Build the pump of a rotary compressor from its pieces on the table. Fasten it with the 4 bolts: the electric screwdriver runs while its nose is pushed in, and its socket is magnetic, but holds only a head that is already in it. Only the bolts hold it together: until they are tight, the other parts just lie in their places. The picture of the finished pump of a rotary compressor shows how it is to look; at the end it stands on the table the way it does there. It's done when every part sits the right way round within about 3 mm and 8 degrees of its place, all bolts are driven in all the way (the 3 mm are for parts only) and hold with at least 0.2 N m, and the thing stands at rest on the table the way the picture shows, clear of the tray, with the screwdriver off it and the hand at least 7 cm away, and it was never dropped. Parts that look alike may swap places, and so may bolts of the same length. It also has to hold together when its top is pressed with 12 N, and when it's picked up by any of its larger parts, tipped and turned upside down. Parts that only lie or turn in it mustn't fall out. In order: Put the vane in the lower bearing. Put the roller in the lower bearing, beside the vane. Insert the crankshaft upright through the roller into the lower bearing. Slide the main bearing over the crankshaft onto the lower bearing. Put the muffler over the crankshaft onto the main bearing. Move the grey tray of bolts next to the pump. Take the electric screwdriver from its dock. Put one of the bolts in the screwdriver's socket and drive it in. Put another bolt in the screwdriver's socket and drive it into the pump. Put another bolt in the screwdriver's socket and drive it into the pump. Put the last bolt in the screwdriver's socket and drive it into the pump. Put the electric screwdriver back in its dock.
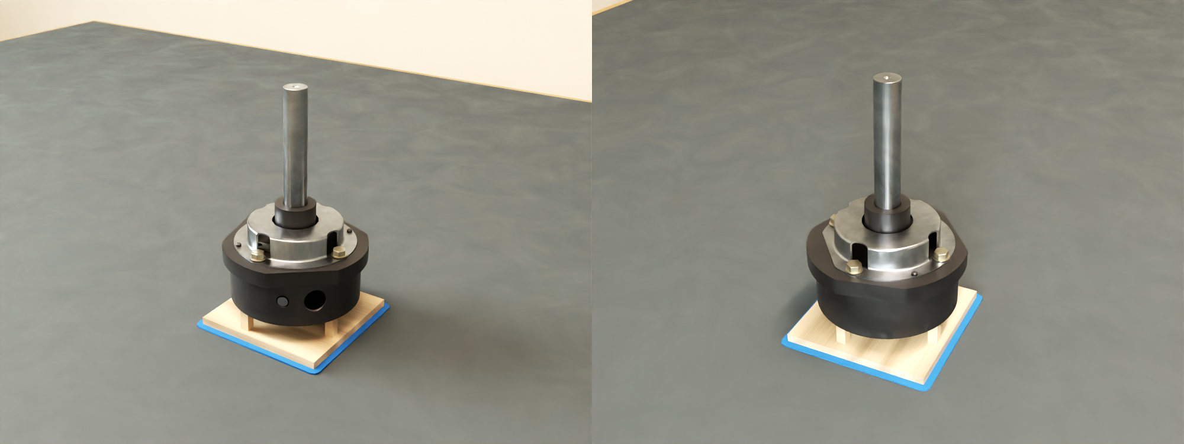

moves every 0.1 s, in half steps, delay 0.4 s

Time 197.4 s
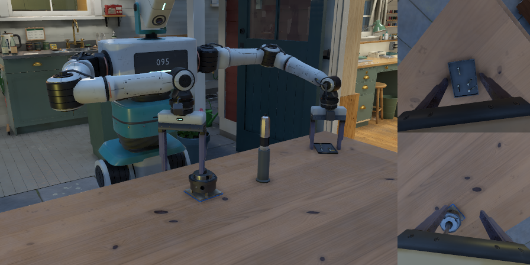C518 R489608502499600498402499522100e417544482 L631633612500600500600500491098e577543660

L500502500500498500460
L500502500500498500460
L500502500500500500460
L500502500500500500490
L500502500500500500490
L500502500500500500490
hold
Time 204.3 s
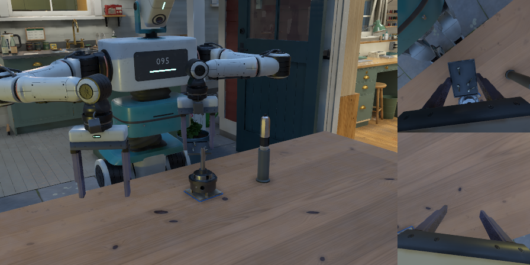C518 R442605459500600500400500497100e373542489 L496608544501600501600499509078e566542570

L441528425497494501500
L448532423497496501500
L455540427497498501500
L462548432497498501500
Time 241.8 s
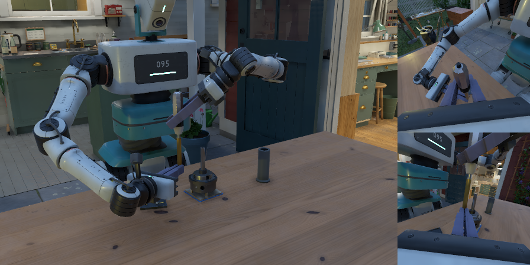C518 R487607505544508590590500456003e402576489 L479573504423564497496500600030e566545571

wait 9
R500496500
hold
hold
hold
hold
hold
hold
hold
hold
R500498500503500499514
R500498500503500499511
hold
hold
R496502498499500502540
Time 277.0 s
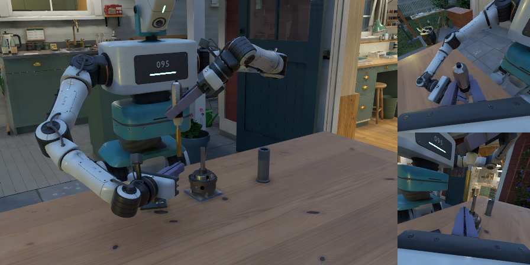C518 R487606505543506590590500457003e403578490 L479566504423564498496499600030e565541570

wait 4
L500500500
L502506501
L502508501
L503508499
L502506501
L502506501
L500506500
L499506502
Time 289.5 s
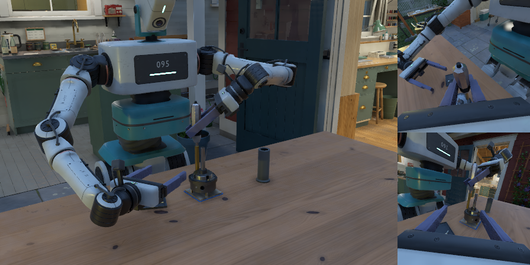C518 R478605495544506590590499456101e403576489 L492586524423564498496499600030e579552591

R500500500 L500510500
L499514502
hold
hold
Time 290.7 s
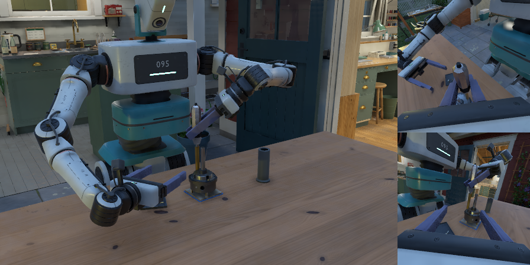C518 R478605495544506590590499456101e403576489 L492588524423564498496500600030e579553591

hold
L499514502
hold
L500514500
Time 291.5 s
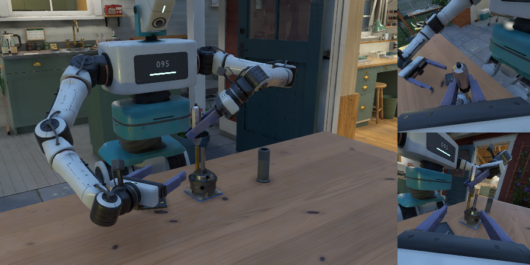C518 R478605495544506590590499456101e403576489 L492588524423564497496500600030e579553592

L499514502
hold
L500514500
hold
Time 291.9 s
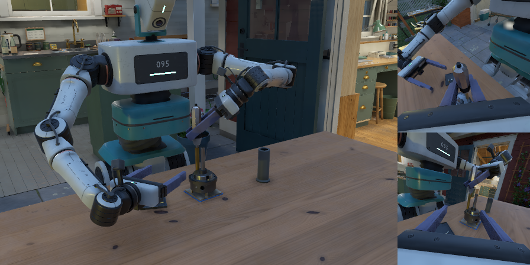C518 R478605495544506590590499456101e403576489 L492588524423564497496500600030e579553592

L500514500
hold
L499514502
hold
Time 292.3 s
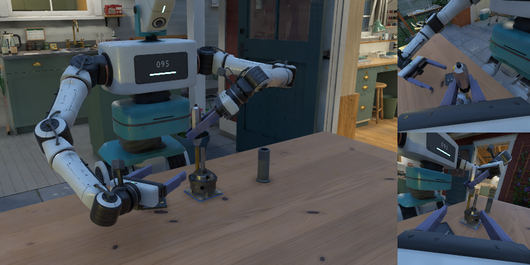C518 R478605495544506590590499456101e403576489 L492589524423564497496500600030e579553592

L499514502
L500514500
hold
hold
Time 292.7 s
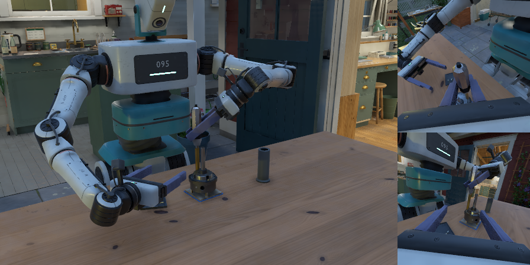C518 R478605495544506590590499456101e403576489 L492589524423564497496500600030e579553592

L497514501
hold
L499514502
hold
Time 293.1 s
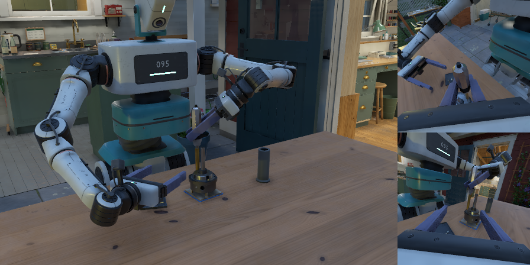C518 R478605495544506590590499456101e403576489 L492589524423564497496500600030e579554592

hold
Le496522500
hold
hold
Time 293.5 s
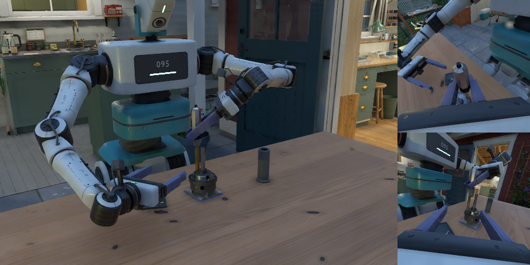C518 R478605495544506590590499456101e403576489 L492589524423564497496500600030e579554592

hold
hold
hold
hold
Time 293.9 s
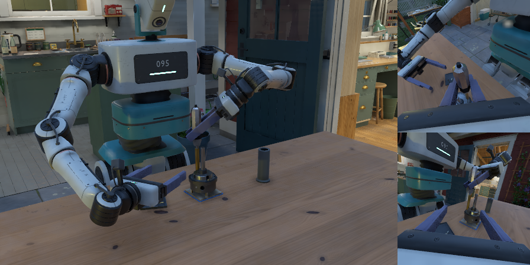C518 R478605495544506590590499456101e403576489 L492589524423564497496500600030e578555592

hold
hold
hold
hold
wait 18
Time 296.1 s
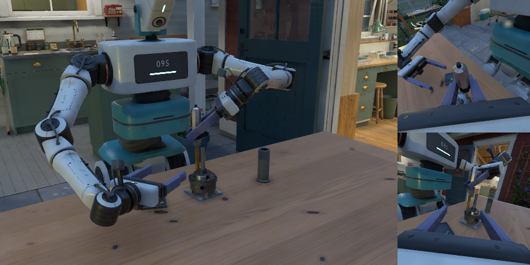C518 R478605495544506590590499456101e404576489 L492589524423564497496500600030e578556592

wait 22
R500502500501500503494 L500512500
R500502500502500510500 L499510502
R498504499502502520494 L499502502
R497508501502502531500 L502494501502500501500
R497510503502504542494 L502486501
R497512503502508551500 L502476501
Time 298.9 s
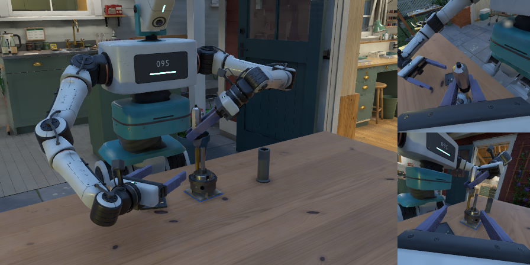C518 R478606495544506590590501456101e403576489 L492589524423564497496500600030e578556592

R495514502502512557494 L498464499
R494514504504514558500 L494460493
R495516502504516558494 L490468478
R495516502502518557500 L490468461
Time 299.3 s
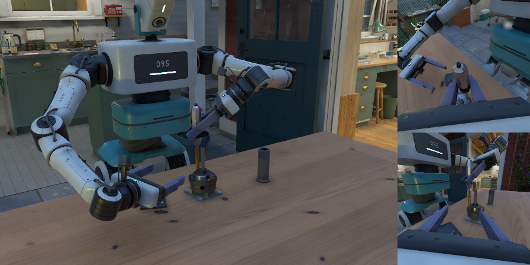C518 R477607495543516589585526454095e399572487 L492588524423564498496499600030e579555592

R493514501502522557494e475464492 L497470446
R494514499502524557494 L506476435
R496516500501526555500 L518482432
R495514502501528555494 L528488438498498499500
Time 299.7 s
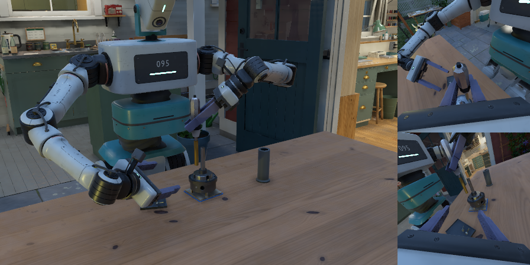C518 R476610496542531585564556448089e395567486 L491581522423564498497499600030e577552588

R495512502500530552500 L527494453
R495512502500532552500 L521498470
R493514501500534552494 L515500485
R492512499499536549500 L507500494
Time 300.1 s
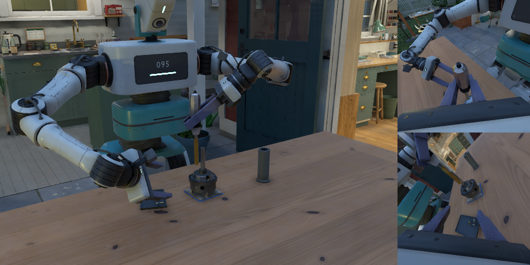C518 R475613496539548578525577441083e390560485 L492575508423564499497498600030e571548578

R494512499497538547494
R494512499496540546500
R494512499495542543494e496466498
R496512500495544542500
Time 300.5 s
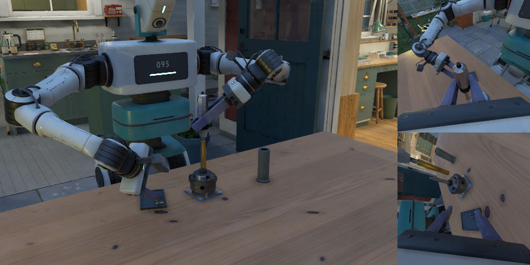C518 R474616497534563569478577440071e387554485 L497574501423564498496499600030e568547574

R496512500495546542494
R494512499494546541500
R494510499492548538494
R492510499491548535500
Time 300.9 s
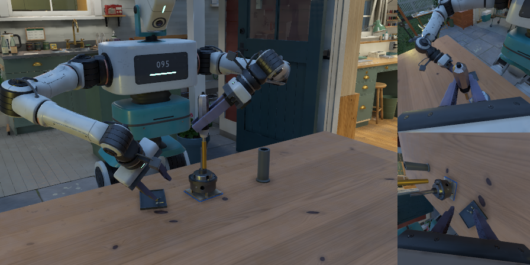C518 R472619496529577557437560451059e386547484 L497574501423564497496499600030e568547574

R492512499490550533494
R494510499489552530500
R494510499487554529496e518466499
R492510499488554528500
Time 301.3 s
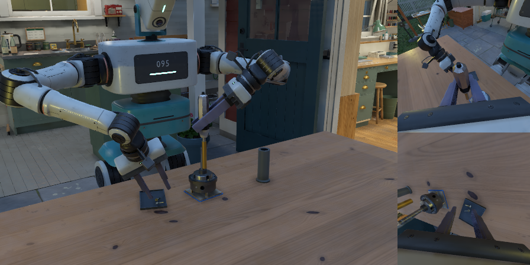C518 R471622496521588542407532481047e387540484 L497575501423564497496499600030e568547574

R492510499487554525500
R493508497485554524500
R493508497484556522500
R494508499483556519500
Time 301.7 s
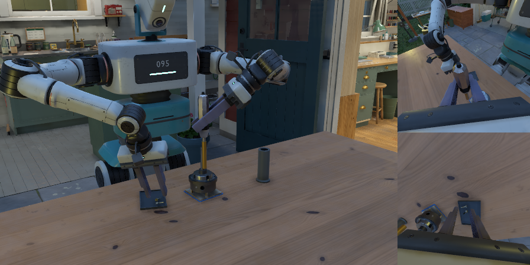C518 R469624496514595527402509519037e390533484 L497575501423564497496499600030e568547574

R494508499483550514500
R494506498485544511500e530478502
R496504500488534508500
R496504500493522506500
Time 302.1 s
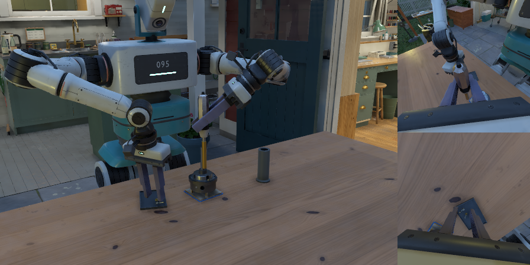C518 R468626496507599514415499552037e394529483 L497575501423564497496499600030e568547574

R498502499497512503500
R498500499497506501500
R499500502
hold
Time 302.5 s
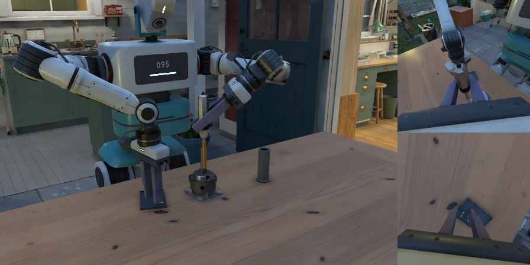C518 R467628495501600501436499577037e401525484 L497575501423564497496499600030e568547574

hold
hold
hold
hold
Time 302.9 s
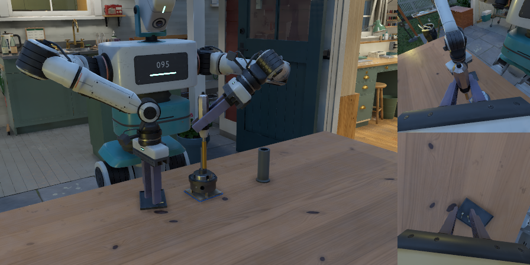C518 R466628495499600499441500581037e402524484 L497575501423564497496499600030e568547574

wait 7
R500500500500500500494
R501500498501504498500
R501500498501510498494
R502500501500512500500
R501500503502510501500
R501506503502506501494
R499510502500502500500
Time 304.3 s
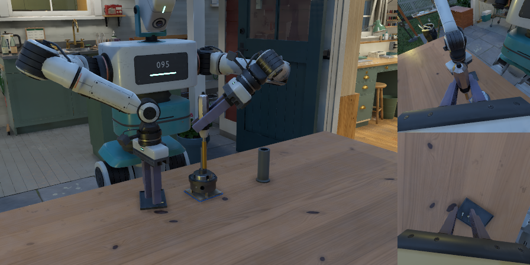C518 R466628495500600499443500582037e402524484 L497575501423564497496499600030e568547574

R500512500498500499494
R501510498e502514496
R501510498500500500494
R498510499e495520496
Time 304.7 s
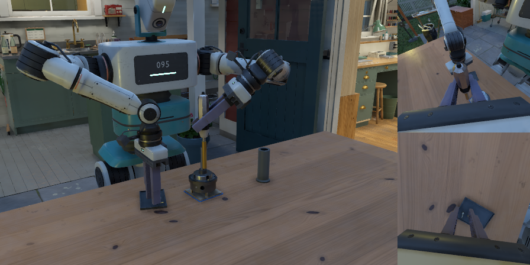C518 R467629496500600500448500586031e402525483 L497575501423564497496499600030e568547574

R498510499500500500494
R498510499500500500500
R498514499
R500500500
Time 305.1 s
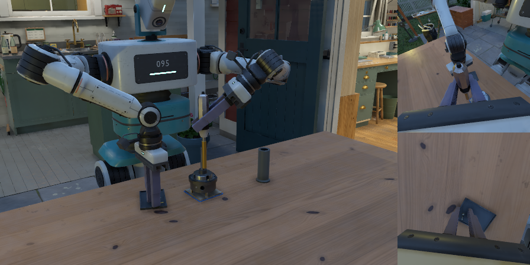C518 R467631495500600500448500586019e402528483 L497575501423564497496499600030e568547574

R498500499
R500500500500500500503
R499500502500500500500
hold
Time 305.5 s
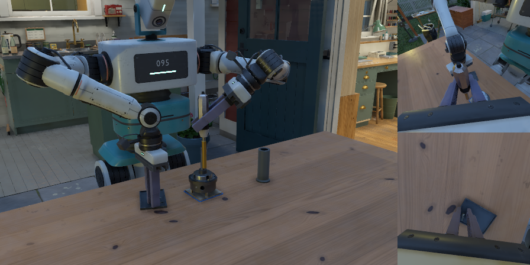C518 R467631495500600499448501586019e402529483 L497574501423564497496500600030e568547574

hold
R498502499500500500503
R498506499500500500496
R498508499
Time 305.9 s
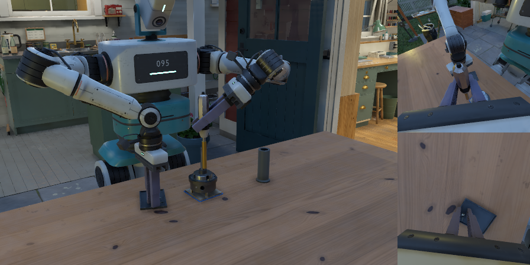C518 R467631495499600500448500586019e402529483 L497575501423564497496499600030e568547574

R498510499500500500494
hold
R498510499502500501500
R495510502504500502494
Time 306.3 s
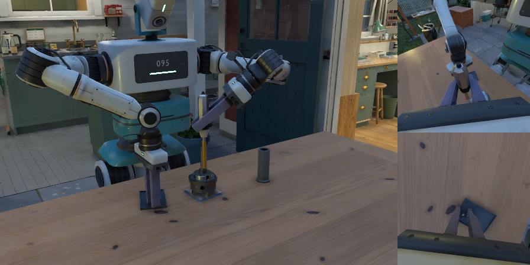C518 R467631495500600499448501586022e401529483 L497574501423564497496500600030e568547574

hold
R494510504502500501496
hold
R493510506504500502497
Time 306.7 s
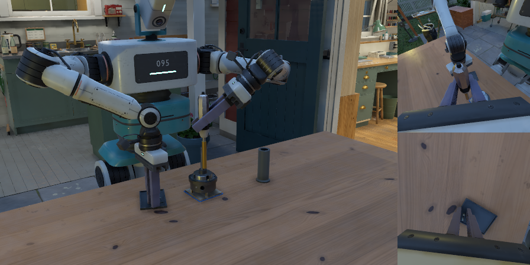C518 R467631495500600499448501585011e401529482 L497575501423564497496500600030e568547574

hold
hold
hold
hold
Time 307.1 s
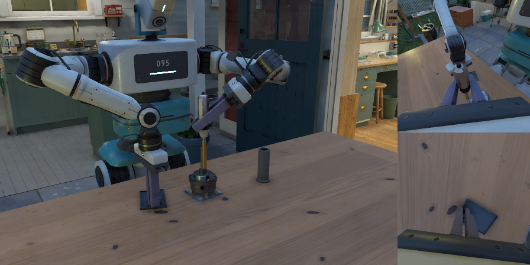C518 R467631494501600499448501585006e401529483 L497575501423564497496499600030e568547574

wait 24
R495506507
R496500505
R498492504
R501488503
R499488506500498500500
R494492515499492502500
R489494521500486500500
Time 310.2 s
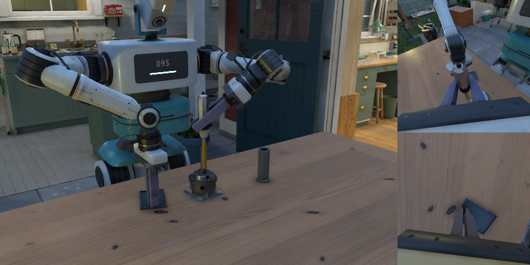C518 R466631495500600500448500585006e401529483 L497575501423564497496499600030e568547574

R486496529500482500500
R484500532500480500500
R486502533500482500500
R488504528500486500500
